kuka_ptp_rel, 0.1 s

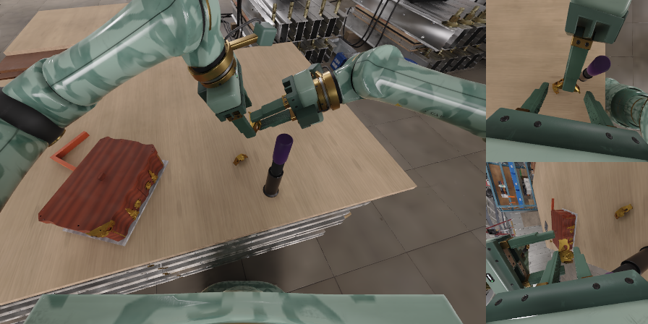R joints 86 48 -80 111 131 -50 49, 471 -36 238, 0 87 -50, 17 -49 -85, 25. L joints 87 22 -64 111 113 -109 32, 467 -9 251, 16 -39 -91, -99 -8 -14, 69. Torso joints 264. Base. Head 0 56. Camera 169 0 526, 56 0 -83, 0 -100 0

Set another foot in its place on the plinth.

R: GRIP(18.7)
L: PTP_REL {A1 -0.09, A2 -0.11, A3 -0.07, A4 -0.05, A5 -0.19, A6 0.07, A7 -0.01}
